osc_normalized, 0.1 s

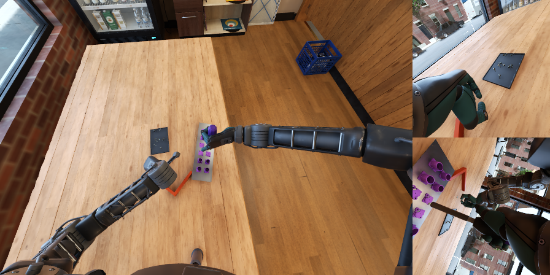R 481 57 193, 59 76 -29, -79 62 1, 0, tips 65 96 79, 21 31 74, 5 27 65, -11 32 67. L 356 245 25, 12 -7 -99, -31 -95 3, 3, tips 18 -34 106, 18 -60 108, 7 -43 74, -10 -41 66. Base. Head 7 66. Camera 220 9 702, 41 5 -91, 12 -99 0

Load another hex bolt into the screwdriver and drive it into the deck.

[0.000, 0.000, 0.000, 0.000, 0.000, 0.000, 1.00, 0.000, 0.000, 0.000, 0.000, 0.000, 0.000, 0.000, 0.000, 0.000, 0.000, 0.000, 0.000, -0.035, 0.031, -0.016, 0.018, 0.015, 0.043, 0.95, 0.000, 0.000, 0.000, 0.000, 0.000, 0.000, 0.000, 0.000, 0.000, 0.000, 0.000, 0.000, 0.000, 0.000, 0.000, 0.000, 0.000]
